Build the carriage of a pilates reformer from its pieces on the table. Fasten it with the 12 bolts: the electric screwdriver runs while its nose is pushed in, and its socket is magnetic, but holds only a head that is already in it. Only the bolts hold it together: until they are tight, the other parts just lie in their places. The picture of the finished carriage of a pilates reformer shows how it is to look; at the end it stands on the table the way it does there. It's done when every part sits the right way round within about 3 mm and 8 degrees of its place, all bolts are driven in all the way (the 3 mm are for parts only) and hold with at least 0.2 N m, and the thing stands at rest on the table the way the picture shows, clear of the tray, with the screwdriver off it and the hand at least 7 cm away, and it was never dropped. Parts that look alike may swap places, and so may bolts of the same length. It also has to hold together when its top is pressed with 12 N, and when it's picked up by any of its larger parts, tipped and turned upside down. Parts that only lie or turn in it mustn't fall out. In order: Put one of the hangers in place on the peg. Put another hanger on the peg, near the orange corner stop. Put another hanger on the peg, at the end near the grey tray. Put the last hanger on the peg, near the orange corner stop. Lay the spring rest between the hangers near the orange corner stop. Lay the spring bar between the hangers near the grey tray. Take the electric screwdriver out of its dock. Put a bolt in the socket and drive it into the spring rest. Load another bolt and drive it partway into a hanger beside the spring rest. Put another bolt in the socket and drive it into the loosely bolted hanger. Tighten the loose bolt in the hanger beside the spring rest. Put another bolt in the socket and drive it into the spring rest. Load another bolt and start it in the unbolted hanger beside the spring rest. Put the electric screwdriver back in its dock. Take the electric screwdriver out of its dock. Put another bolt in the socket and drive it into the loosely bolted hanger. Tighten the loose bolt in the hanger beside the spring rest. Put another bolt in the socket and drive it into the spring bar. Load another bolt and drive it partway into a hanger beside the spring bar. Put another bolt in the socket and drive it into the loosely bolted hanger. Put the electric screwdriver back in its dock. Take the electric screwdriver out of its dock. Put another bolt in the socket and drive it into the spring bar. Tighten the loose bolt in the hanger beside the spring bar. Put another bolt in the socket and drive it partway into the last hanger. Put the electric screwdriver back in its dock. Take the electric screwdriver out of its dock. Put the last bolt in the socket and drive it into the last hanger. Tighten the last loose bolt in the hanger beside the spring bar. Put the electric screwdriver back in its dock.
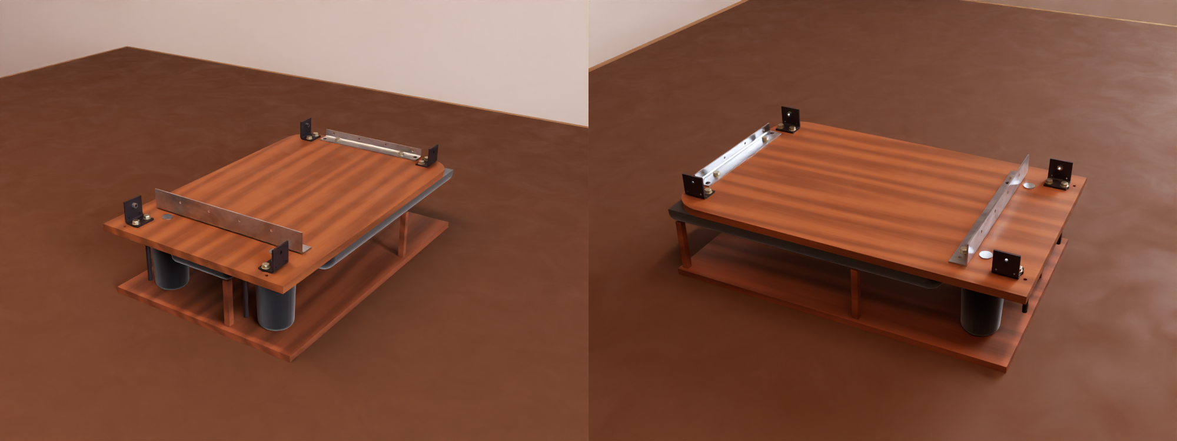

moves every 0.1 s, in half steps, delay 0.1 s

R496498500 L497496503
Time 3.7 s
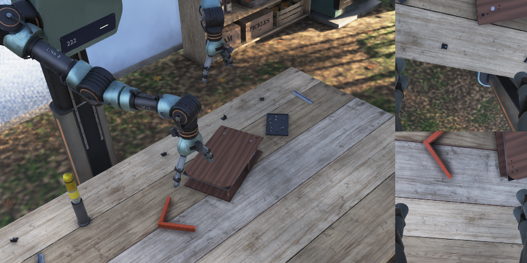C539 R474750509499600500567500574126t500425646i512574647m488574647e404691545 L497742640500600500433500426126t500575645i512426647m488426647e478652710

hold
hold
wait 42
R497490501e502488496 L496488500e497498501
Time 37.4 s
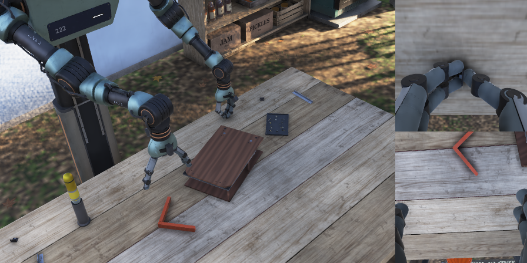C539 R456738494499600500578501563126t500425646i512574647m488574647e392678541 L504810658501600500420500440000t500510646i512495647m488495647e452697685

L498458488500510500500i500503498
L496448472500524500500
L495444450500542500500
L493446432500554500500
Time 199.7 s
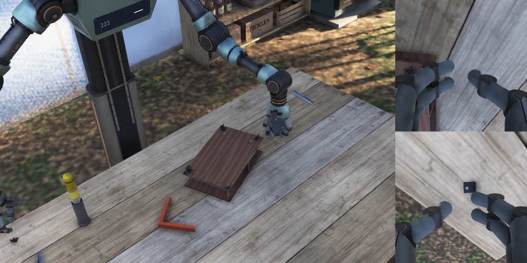C539 R311800504501600501493501400022t500481645i512519646m488519646e309692564 L553786592500600501589500454016t500517645i512484647m488484646e497705644

R502536510
R501528503i500499500m500499500
R501522498t500501499i500499500m500499500
R499512491
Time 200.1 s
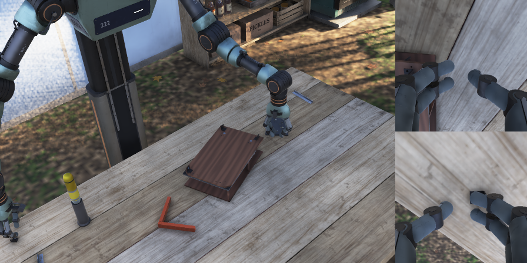C539 R312808504501600501493501400020t500481645i512518646m488518646e316698563 L553786592500600501589500454016t500517645i512484647m488484646e497705644

R498502484t500501500
R499500482
R500502485
R500504485i500499500m500499500
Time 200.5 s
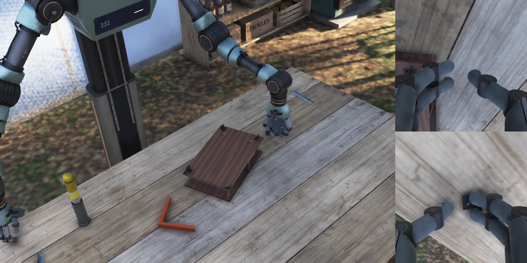C539 R312809501501600501493501400018t500482644i512518646m488518646e321699559 L553786592500600501589500454016t500517645i512484647m488484646e497705644

R498506484t500501500
R498500484
R501494487t500498501i500501501m500501501
R500492494
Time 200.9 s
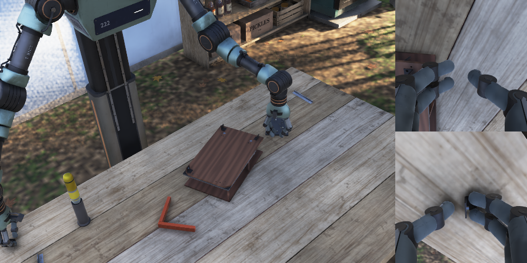C539 R312810497501600501493501400017t500483645i512517646m488517646e327700554 L553787592500600501589500454016t500517645i512484647m488484646e497705644

R498494499
hold
hold
hold
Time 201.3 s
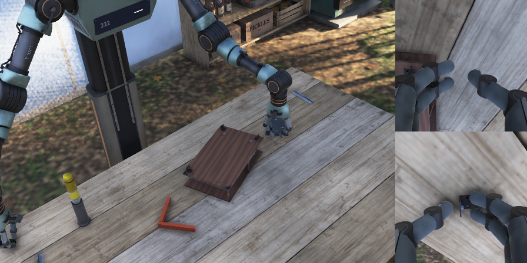C539 R311810496501600501493501400020t500481645i512518647m488518647e327700554 L553786592500600501589500454016t500517645i512484647m488484646e497705644

hold
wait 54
Rt500505500i500495500m500495500
hold
Rt500505500i500495500m500495500
